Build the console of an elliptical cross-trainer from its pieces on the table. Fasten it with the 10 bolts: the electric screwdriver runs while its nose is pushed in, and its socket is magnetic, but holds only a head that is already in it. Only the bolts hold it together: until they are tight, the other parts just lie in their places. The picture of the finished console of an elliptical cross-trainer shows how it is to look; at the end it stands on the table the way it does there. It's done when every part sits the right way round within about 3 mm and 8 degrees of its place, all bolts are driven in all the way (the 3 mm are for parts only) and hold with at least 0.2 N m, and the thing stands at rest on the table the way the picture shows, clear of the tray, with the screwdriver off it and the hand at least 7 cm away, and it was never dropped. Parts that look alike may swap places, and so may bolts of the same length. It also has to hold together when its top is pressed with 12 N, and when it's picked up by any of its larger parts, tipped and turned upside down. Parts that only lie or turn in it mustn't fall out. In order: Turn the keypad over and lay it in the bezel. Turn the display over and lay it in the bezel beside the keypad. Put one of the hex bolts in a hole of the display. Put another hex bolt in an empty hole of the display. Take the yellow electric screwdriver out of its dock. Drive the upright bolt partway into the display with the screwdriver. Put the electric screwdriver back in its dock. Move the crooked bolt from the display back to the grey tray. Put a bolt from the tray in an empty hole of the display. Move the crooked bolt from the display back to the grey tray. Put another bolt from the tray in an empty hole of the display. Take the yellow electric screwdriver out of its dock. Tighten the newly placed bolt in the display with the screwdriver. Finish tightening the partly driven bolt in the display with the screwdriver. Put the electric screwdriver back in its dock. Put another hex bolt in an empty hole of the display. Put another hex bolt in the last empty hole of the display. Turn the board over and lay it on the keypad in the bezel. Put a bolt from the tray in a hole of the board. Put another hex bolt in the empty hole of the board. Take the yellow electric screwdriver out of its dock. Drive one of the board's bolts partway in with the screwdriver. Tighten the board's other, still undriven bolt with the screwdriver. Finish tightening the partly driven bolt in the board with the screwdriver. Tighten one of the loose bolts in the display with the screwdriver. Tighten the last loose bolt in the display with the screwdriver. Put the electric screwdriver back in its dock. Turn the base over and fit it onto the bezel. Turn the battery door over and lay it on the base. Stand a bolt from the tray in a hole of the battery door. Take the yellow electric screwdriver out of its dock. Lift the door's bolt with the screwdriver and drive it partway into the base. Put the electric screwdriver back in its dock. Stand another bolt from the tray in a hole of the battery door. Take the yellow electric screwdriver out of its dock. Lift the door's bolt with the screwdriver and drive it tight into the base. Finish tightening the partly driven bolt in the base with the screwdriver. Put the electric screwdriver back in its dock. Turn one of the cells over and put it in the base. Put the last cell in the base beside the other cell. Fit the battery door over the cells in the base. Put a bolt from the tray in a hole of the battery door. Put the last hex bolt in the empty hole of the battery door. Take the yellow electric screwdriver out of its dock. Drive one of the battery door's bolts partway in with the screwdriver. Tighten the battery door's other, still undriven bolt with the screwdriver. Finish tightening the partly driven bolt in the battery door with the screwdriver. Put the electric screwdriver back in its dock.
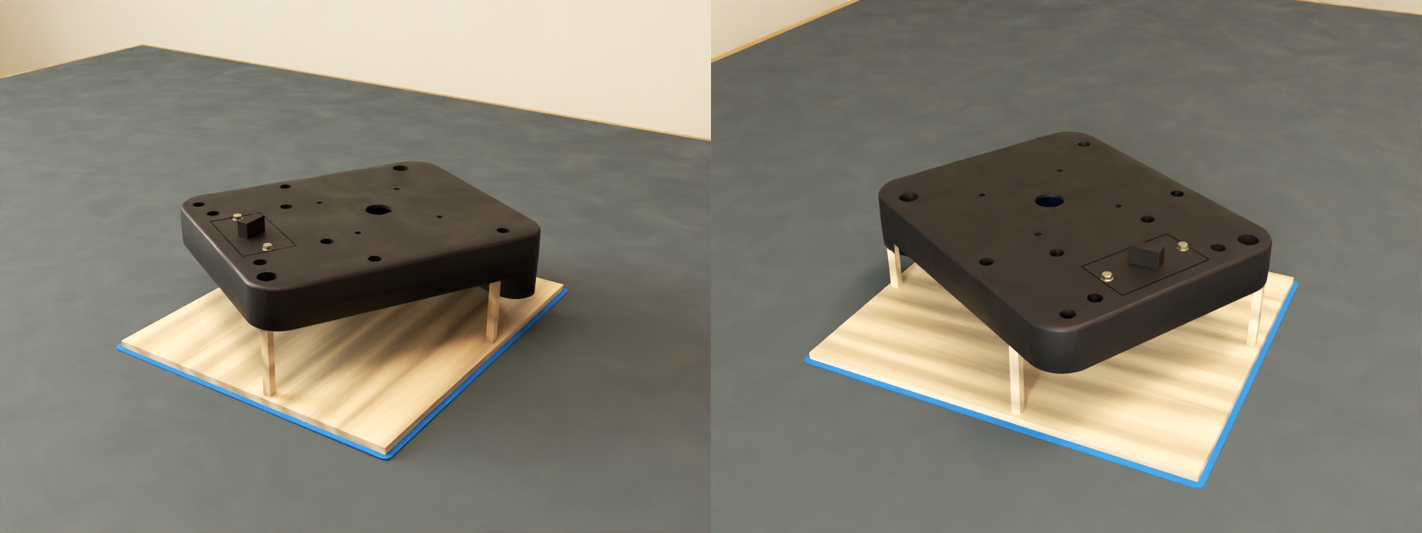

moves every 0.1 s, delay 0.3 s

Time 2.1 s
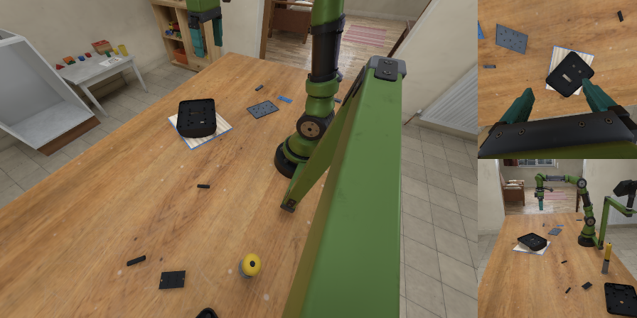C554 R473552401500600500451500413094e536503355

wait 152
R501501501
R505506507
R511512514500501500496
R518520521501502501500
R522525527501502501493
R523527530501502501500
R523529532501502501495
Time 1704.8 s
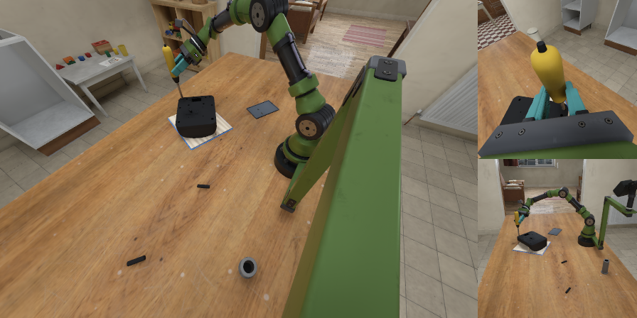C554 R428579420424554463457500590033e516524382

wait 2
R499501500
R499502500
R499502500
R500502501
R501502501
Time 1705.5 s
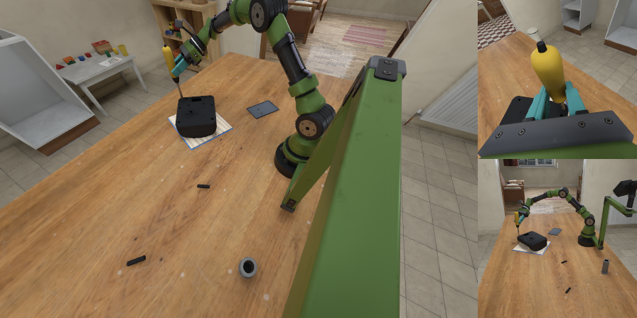C554 R428580420424554463457500590033e516524382

R502502501
hold
hold
hold
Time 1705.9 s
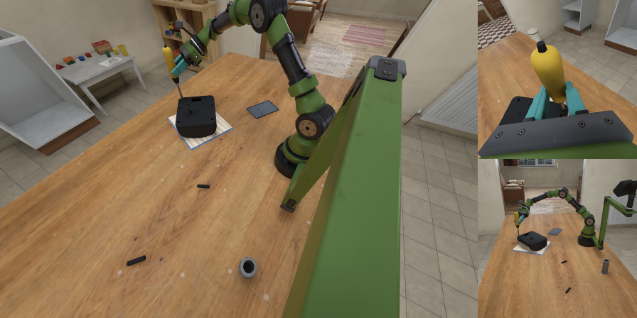C554 R428580421424553463456500590033e516524383

hold
hold
hold
hold
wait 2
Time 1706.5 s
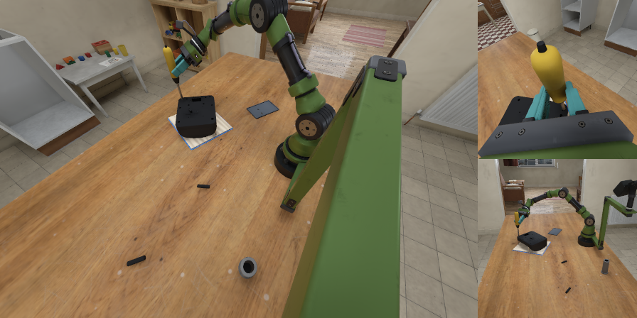C554 R428580421423553463456500590033e516524383

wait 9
R501502500
R502502499
hold
hold
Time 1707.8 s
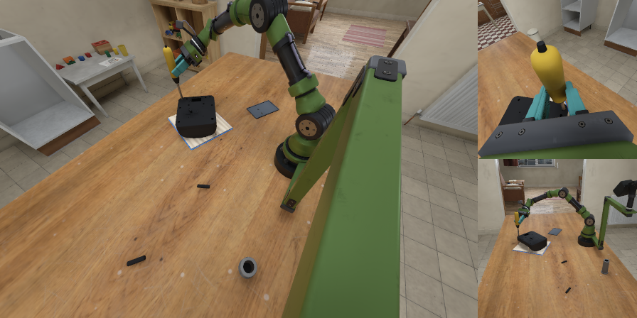C554 R428580421423553463456500590033e516524383

R499500500
hold
R499499500
R499499500
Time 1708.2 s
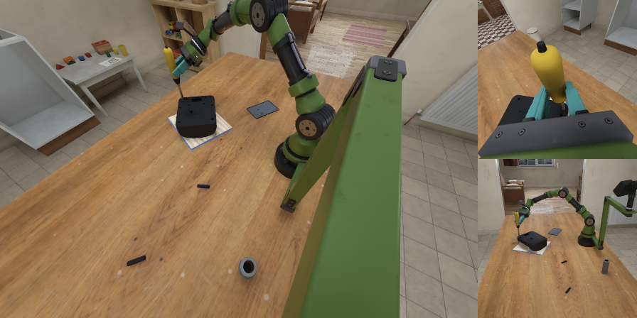C554 R429580421424554463457500590033e516524382

hold
R500499499
hold
hold
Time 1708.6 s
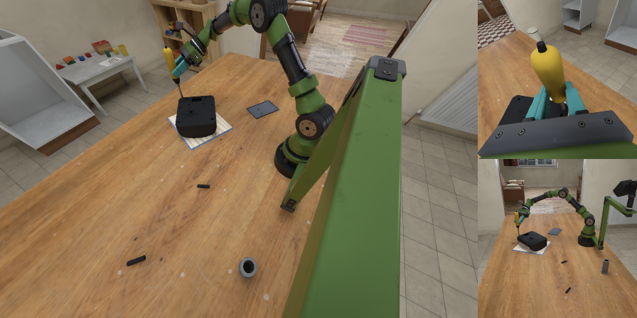C554 R428580421424554463456500590033e516524383

hold
hold
hold
hold
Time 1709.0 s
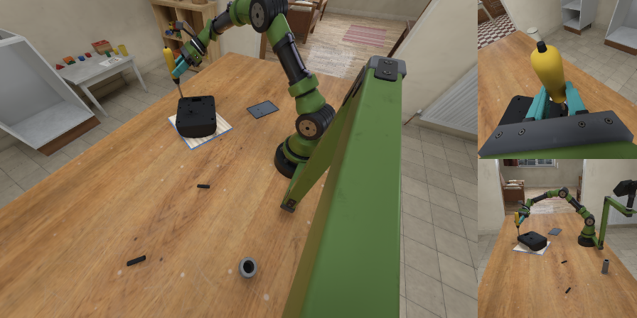C554 R428580420424554463457500590033e516524382

hold
hold
hold
hold
